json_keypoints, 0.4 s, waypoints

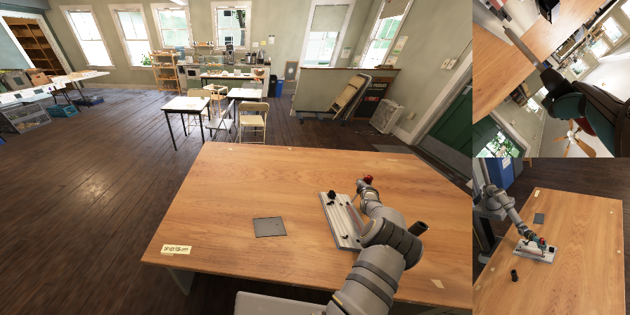R 662 -419 172, 51 -86 -5, 86 51 -7, 0, tips 30 55 85, 17 30 60, 4 29 59. Base. Camera 27 169 732, 80 11 -59, 13 -99 0
{"arm": {"points": [600.9, -315.3, 178.8, 653.0, -423.8, 173.0, 670.1, -413.6, 171.6], "thumb": [30.4, 55.1, 85.1], "index": [16.5, 29.7, 59.7], "middle": [4.3, 28.6, 59.3]}, "base": [0.0, 0.0, 0.000]}

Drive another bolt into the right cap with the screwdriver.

{"arm": {"points": [600.5, -315.6, 178.0, 653.0, -423.8, 171.1, 670.1, -413.6, 169.6], "thumb": [28.4, 63.1, 80.0], "index": [17.4, 37.1, 43.0], "middle": [5.4, 39.7, 46.3]}, "base": [0.0, -0.3, 0.000]}
